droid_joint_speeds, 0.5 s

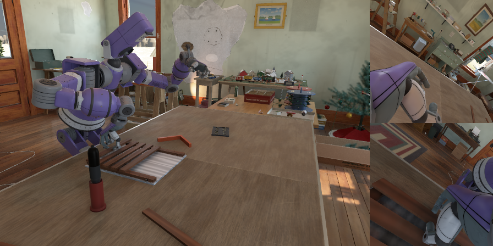R joints 118 75 -100 125 102 -96 -129, 313 -296 780, 14 0 -99, -99 1 -14, 11, tips 17 28 107, 18 64 108, 7 45 63, -10 43 56. L joints 81 58 -13 120 81 -67 93, 536 163 1092, 17 -92 -34, -94 -26 22, 23, tips 17 -21 106, 17 -73 107, 6 -44 74, -10 -40 66. Torso joints 306. Base. Camera 1027 -1138 1237, -38 88 -29, 92 40 2

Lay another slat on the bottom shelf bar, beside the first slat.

[-0.01, -0.03, -0.01, -0.04, -0.01, -0.01, -0.01, 1.00, 0.000, 0.000, 0.000, 0.000, 0.000, 0.000, 0.000, 0.000, 0.000, 0.000, 0.000, 0.000, 0.00, 0.00, 0.00, 0.00, 0.00, 0.00, 0.00, 0.76, 0.000, 0.000, 0.000, 0.000, 0.000, 0.000, 0.000, 0.000, 0.000, 0.000, 0.000, 0.000, 0.000, 0.000, 0.000, 0.000]
